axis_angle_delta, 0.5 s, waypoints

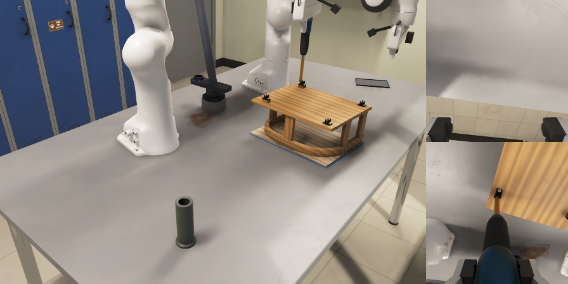R 311 124 347, 3 0 -100, 19 -98 0, 34. L 523 441 230, 0 0 -100, -17 99 0, 80. Camera 939 -1093 620, -58 67 -47, 76 65 0

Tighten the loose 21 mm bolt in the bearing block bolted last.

right position: 0.0 0.0 -0.2; rotation: 0.82 -0.40 -0.40 0.2; gripper: 0.0
left position: 0.0 0.0 0.0
